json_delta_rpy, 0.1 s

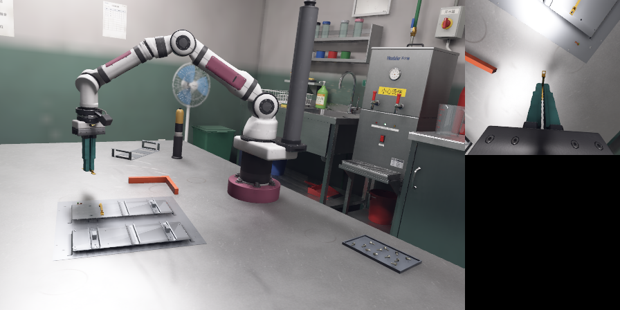R 468 -198 70, -1 -1 -100, 97 25 -1, 3. Camera 711 862 376, -57 -79 -22, -82 56 10

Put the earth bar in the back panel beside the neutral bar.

{"arm": {"position": {"x": 5.0, "y": 22.0, "z": 0.5}, "rotation": {"roll": 0.0, "pitch": 0.2, "yaw": -2.8}, "grip": 0.05}}
